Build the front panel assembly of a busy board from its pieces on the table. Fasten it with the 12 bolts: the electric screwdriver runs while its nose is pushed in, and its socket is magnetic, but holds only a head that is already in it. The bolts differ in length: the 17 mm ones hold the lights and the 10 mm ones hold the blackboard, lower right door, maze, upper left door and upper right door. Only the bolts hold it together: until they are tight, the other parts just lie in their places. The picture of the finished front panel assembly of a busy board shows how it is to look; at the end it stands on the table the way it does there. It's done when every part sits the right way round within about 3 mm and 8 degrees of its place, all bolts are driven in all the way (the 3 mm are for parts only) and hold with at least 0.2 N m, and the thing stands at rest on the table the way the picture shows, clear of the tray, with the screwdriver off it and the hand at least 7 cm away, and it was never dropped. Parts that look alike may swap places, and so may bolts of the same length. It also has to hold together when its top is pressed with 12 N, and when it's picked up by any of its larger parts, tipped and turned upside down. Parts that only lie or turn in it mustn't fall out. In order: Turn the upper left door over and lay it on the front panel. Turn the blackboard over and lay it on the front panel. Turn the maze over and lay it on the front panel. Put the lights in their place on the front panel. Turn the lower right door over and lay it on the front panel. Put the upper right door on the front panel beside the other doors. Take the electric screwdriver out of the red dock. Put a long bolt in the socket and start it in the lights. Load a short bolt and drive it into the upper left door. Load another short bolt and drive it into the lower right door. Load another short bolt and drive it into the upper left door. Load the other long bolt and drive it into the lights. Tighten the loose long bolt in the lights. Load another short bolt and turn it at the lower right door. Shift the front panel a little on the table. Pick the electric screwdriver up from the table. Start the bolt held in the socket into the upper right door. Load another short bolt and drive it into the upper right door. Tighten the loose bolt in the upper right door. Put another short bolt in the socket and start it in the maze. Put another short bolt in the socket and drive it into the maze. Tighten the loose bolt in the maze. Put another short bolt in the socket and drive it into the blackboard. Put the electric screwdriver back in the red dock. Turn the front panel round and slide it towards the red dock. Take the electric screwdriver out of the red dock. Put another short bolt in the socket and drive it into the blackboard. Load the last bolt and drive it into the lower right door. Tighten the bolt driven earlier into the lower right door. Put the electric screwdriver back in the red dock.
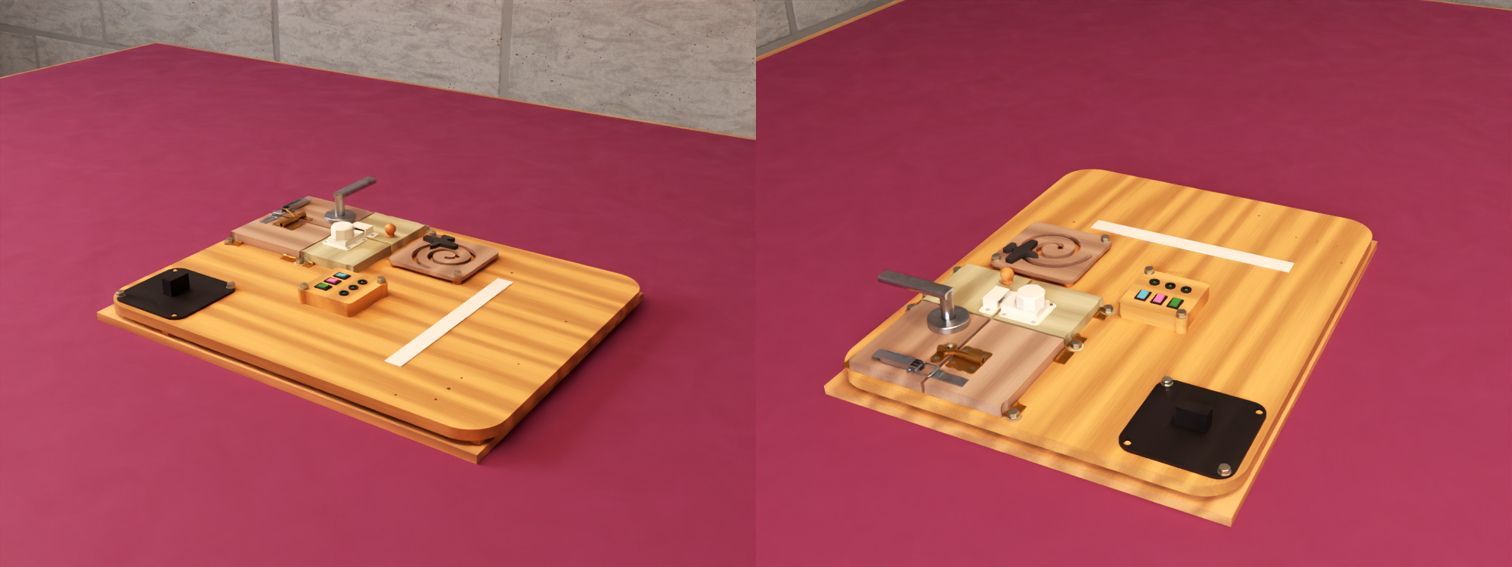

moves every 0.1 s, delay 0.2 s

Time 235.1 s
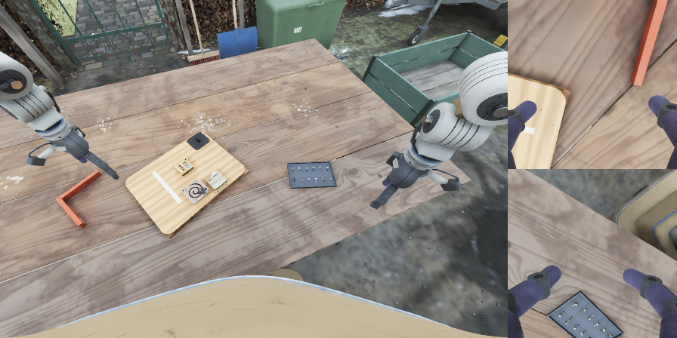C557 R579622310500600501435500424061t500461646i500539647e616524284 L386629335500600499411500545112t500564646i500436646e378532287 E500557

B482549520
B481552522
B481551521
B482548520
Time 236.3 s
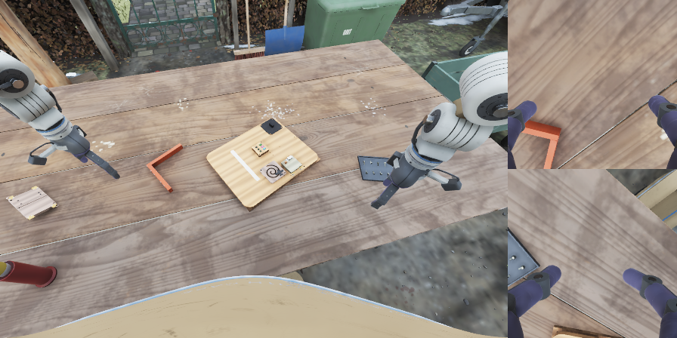C557 R580622310500600501435501424061t500461646i500539647e617524284 L387629336500600499411501545112t500564646i500436646e379532288 E500557

B489549520
B488553521
B488553522
B489551521
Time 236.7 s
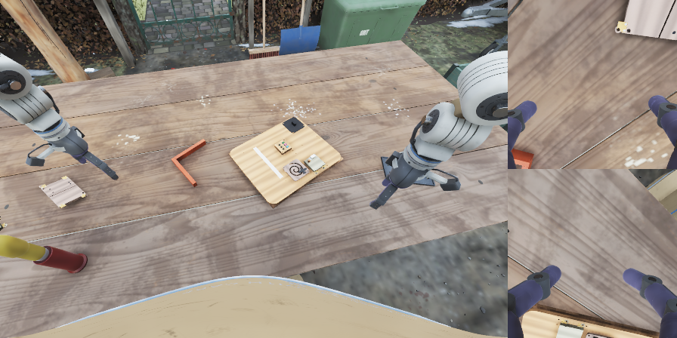C557 R578622310500600501435501424061t500461646i500539647e617524284 L385629335500600499411501545112t500564646i500436646e379532287 E500557

B490546519
B492536514
B494525510
B497512505
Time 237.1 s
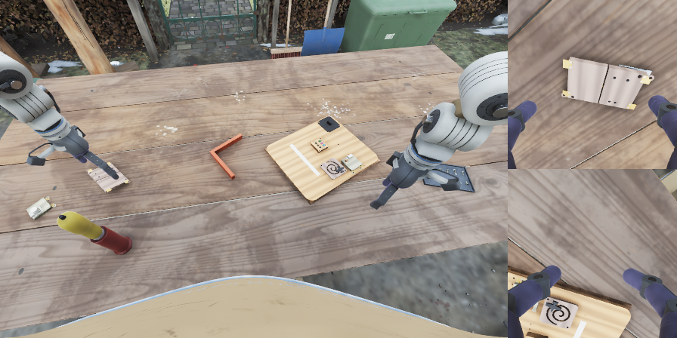C557 R579622310501600501435501424061t500461646i500539647e618524284 L386629335501600499411501545112t500564646i500436646e380532288 E500557

hold
hold
hold
hold
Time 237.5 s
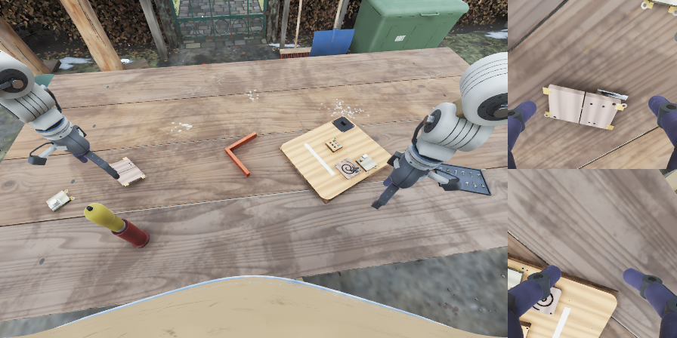C557 R580622310500600501435501424061t500461646i500539647e619524284 L387629336500600499411501545112t500564646i500436646e380532288 E500557

hold
hold
hold
hold
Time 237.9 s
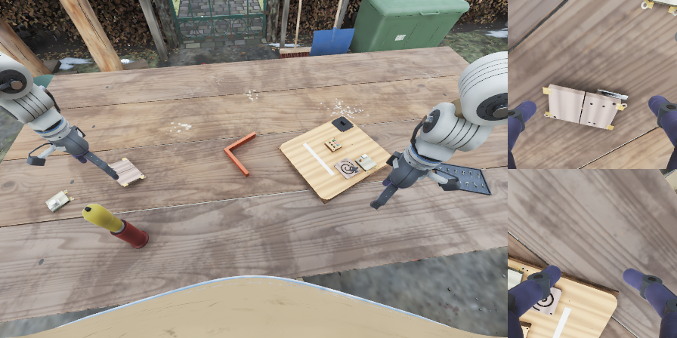C557 R579622310500600501435501424061t500461646i500539647e618524284 L386629335500600499411501545112t500564646i500436646e380532288 E500557

hold
hold
hold
hold
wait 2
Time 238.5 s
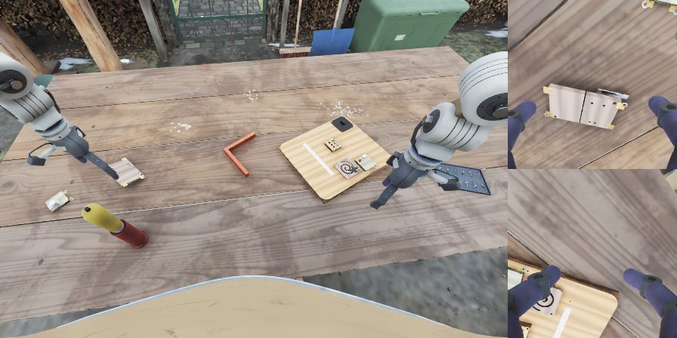C557 R579622310500600501435501424061t500461646i500539647e618524284 L386629335500600499411501545112t500564646i500436646e379532288 E500557

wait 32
L501498498499501501500
L502498497496501503500
L503497496492503506500
L505496494488505508500
L506496492486505510500
L506496492486505511500
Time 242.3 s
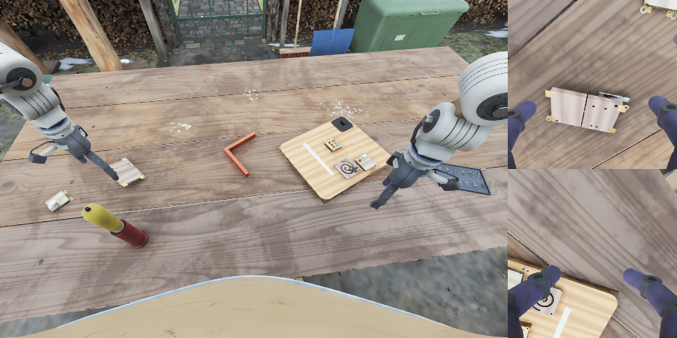C557 R579622310500600501435501424061t500461646i500539647e618524284 L386629335496600493412499547112t500564646i500436646e384532292 E500557

L505496493488505509500t500501499
L504496494491504507500
L502498495495502504500t500501500
hold
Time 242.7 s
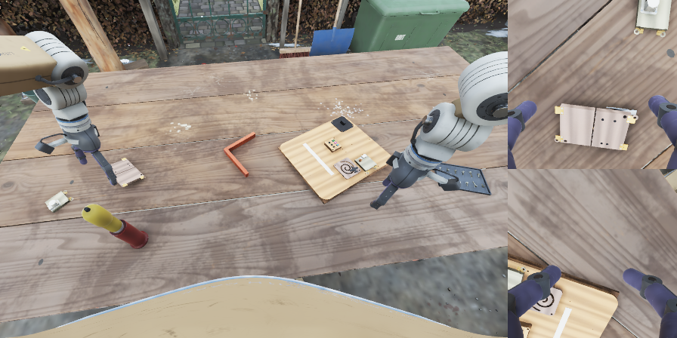C557 R579622310500600501435501424061t500461646i500539647e617524284 L388627332481595475416497554112t500565646i500436646e400535301 E500557

hold
hold
hold
hold
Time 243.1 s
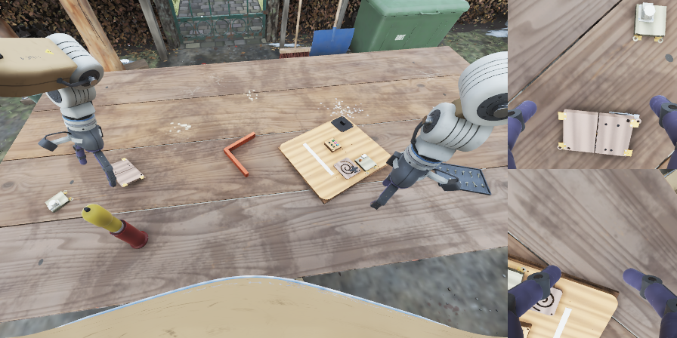C557 R579622310500600501435501424061t500461646i500539647e617524284 L388627331478593471417497556113t500566646i500436646e405536303 E500557

B500501496
B499506483
L500498498 B499512466
B499514457
B499513460
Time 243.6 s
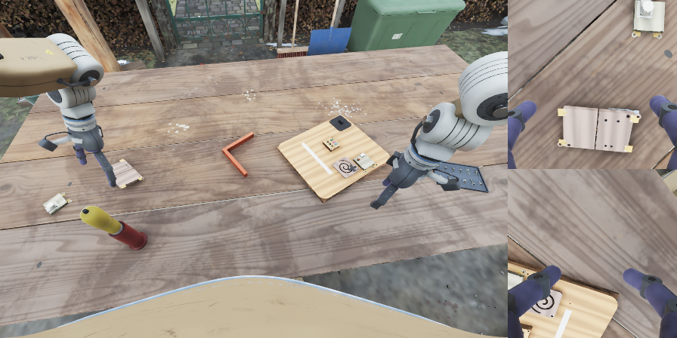C557 R579622310500600501435500424061t500461646i500539647e617524284 L388627331477593471417497556113t500566646i500436646e405536302 E500557

B499509473
hold
hold
hold
